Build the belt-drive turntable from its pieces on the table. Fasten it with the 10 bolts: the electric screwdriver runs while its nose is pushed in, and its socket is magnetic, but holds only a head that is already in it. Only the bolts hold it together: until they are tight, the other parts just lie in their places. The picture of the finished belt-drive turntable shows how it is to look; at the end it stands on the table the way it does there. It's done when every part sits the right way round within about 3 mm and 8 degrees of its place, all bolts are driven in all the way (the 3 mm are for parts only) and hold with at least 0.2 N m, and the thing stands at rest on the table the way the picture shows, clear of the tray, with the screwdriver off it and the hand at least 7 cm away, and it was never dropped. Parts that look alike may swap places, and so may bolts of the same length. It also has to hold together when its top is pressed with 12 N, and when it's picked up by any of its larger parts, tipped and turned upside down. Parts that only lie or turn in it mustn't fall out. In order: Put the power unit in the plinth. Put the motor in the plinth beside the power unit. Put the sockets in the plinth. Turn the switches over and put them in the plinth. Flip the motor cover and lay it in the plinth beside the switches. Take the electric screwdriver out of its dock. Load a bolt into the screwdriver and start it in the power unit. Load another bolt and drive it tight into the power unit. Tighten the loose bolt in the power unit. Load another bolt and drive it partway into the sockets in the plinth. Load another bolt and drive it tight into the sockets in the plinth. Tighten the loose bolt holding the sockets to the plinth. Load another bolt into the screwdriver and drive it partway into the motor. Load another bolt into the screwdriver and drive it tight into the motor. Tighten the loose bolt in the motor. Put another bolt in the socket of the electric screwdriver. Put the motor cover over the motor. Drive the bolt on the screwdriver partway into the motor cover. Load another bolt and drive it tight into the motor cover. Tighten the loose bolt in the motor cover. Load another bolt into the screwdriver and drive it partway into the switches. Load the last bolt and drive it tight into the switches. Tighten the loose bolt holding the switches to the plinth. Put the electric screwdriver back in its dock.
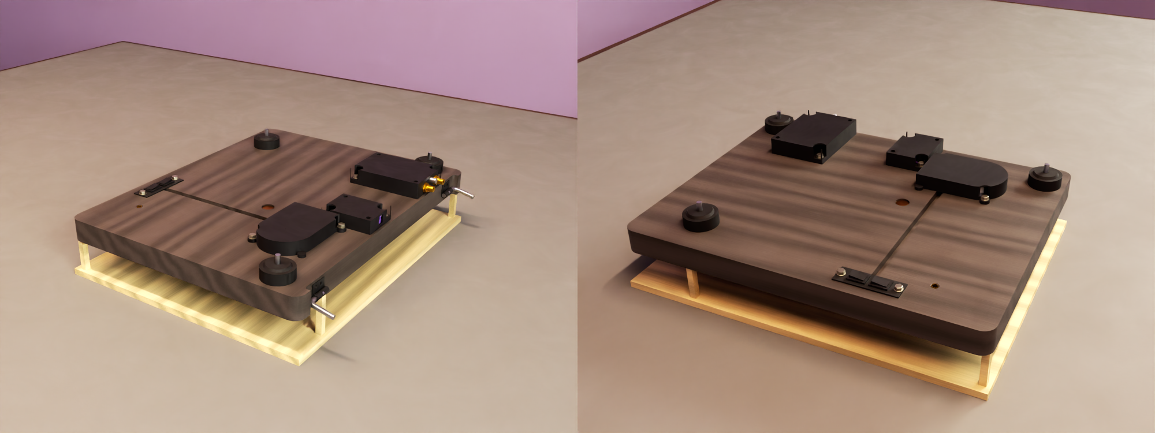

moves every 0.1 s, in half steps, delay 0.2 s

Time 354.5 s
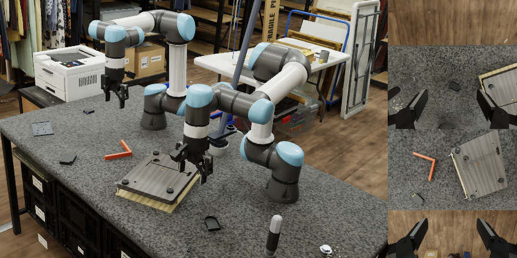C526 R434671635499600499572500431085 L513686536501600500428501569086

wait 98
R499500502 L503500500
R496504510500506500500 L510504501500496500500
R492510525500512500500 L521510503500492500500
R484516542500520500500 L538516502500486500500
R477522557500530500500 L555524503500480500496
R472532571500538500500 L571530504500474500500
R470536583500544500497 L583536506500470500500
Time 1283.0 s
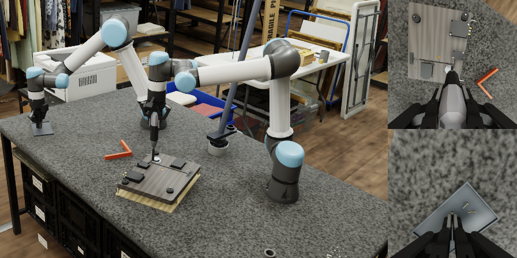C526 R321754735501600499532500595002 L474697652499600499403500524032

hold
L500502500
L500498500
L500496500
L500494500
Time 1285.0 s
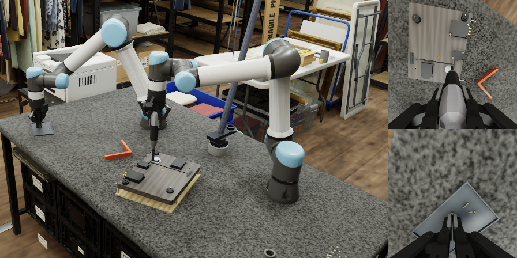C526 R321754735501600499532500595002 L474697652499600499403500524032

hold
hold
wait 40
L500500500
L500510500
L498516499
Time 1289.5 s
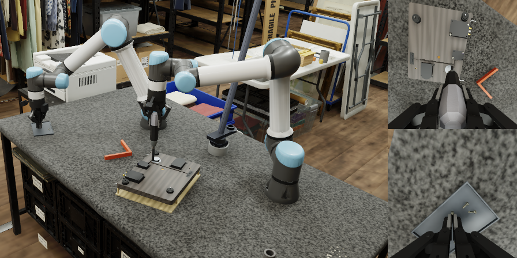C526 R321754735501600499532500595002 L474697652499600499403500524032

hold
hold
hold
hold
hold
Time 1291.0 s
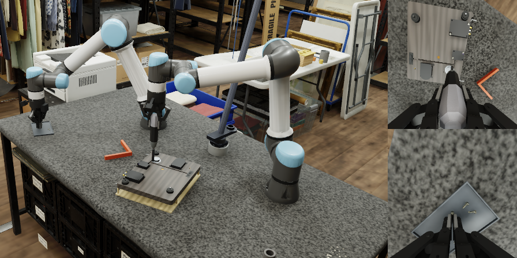C526 R321754735501600499532500595002 L474698652500600499403500524033

L500508500
hold
hold
L501510498
hold
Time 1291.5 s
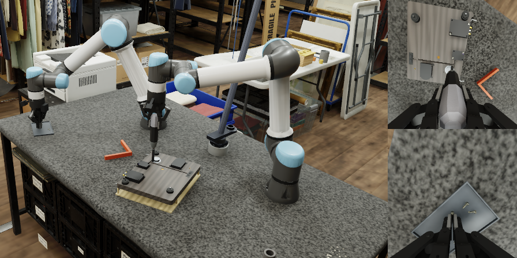C526 R321754735501600499532500595002 L474698652500600499403500524033

hold
hold
L500508500499500502500
hold
hold
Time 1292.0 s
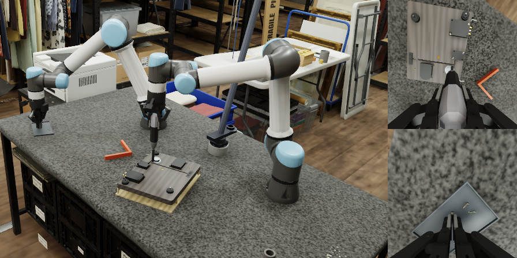C526 R321754735501600499532500595002 L474699652500600499403500523032

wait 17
L500504500
L501498498
L501490498
L503484503
L505478512
L508478521
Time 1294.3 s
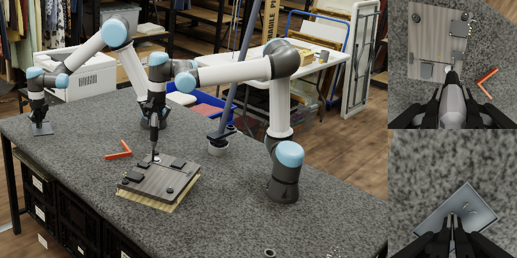C526 R321754735501600499532500595002 L474697652499600499403499523032

L513490530
L512496532
L507500522
L505500512
hold
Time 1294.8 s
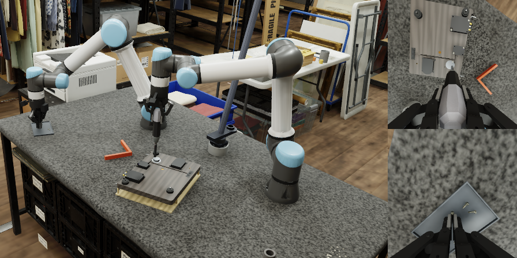C526 R321754735501600499532500595002 L476694658499600498403499523032

L502500501
L500502500
hold
L500500500
L500500500
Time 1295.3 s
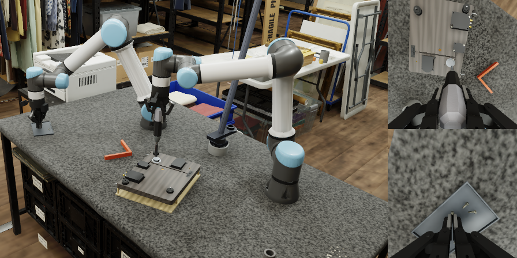C526 R321754735501600499532500595002 L477695660499600499403499523032

L500500500
L500502500
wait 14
L498498499
hold
hold
L500496500
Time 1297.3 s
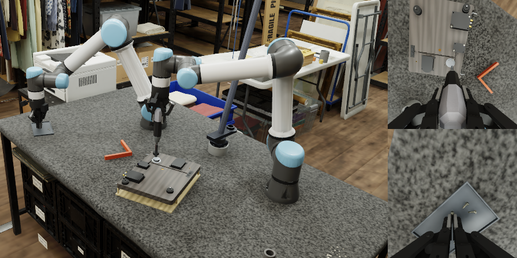C526 R321754735501600499532500595002 L477695660499600499403499523032

L503498500
L502498501
hold
L499498502
L499500502
hold
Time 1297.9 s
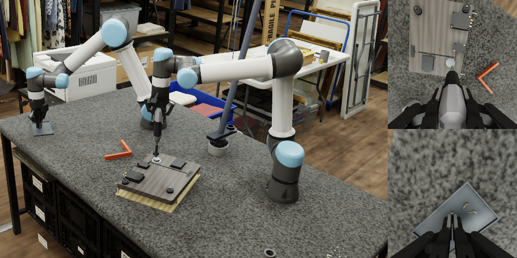C526 R321754735501600499532500595002 L477695660499600499403499523032

hold
L498498499
hold
hold
L500500500
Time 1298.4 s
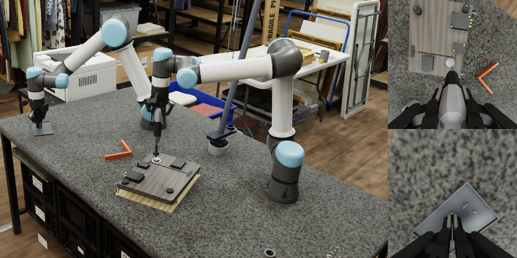C526 R321754735501600499532500595002 L477695660499600499403499523032

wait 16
L503498500
hold
L503498500
L502498501
L499498502
L497498503
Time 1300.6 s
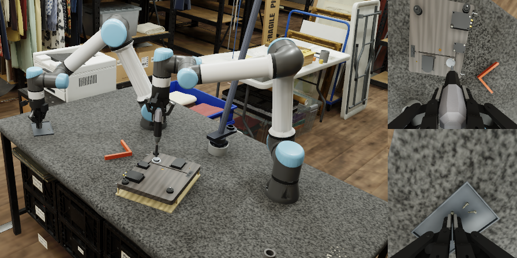C526 R321754735501600499532500595002 L477695660499600499403499523032

L497498500
hold
L497498497
hold
L500500497500500500500
